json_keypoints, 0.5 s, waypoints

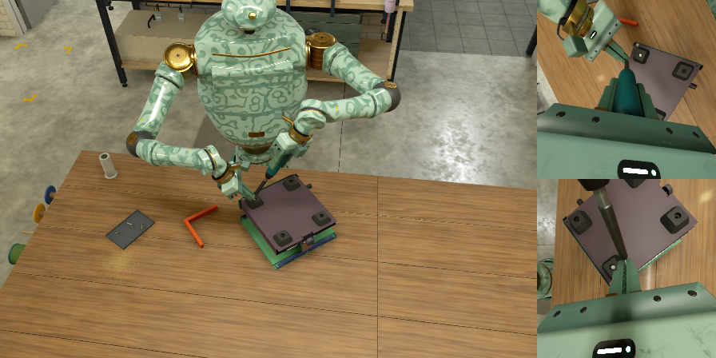R 473 -42 179, 1 56 -83, 100 0 1, 3. L 475 50 316, 0 -48 -88, -52 75 -41, 31. Base. Camera 1527 -38 1385, -68 4 -73, 9 100 -3
{"right": {"points": [471.5, -108.7, 278.5, 461.3, -41.8, 178.8, 484.0, -41.9, 179.0]}, "left": {"points": [474.3, 108.2, 420.8, 461.2, 69.5, 305.1, 488.0, 31.3, 326.2]}, "base": [0.0, 0.0, 0.000]}

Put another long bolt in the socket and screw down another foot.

{"right": {"points": [471.2, -136.0, 243.9, 462.1, -38.9, 173.2, 482.1, -39.0, 173.3]}, "left": {"points": [473.6, 107.3, 421.5, 462.2, 65.0, 307.8, 486.0, 35.2, 324.1]}, "base": [0.2, 0.6, 0.000]}
